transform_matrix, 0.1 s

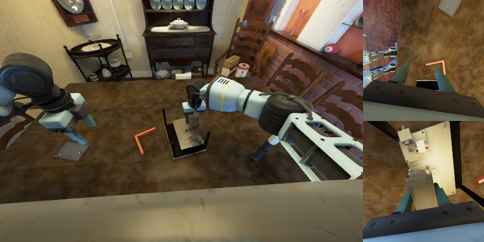R 579 -92 115, -1 3 -100, -17 98 3, 50. L 401 301 292, 0 0 -100, 100 0 0, 63. Base. Camera 142 -5 633, 64 -4 -77, -6 -100 0
right matrix: -0.985 -0.171 -0.007 0.579 -0.171 0.985 0.028 -0.092 0.002 0.029 -1.000 0.115; gripper: 0.050
left matrix: 0.001 1.000 -0.004 0.401 1.000 -0.001 0.002 0.301 0.002 -0.004 -1.000 0.292; gripper: 0.063
base: 0.000 0.000 0.000

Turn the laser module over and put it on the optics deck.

right matrix: -0.978 -0.211 -0.006 0.581 -0.211 0.978 0.004 -0.094 0.005 0.005 -1.000 0.104; gripper: 0.040
left matrix: 0.002 1.000 -0.004 0.400 1.000 -0.002 0.001 0.302 0.001 -0.004 -1.000 0.292
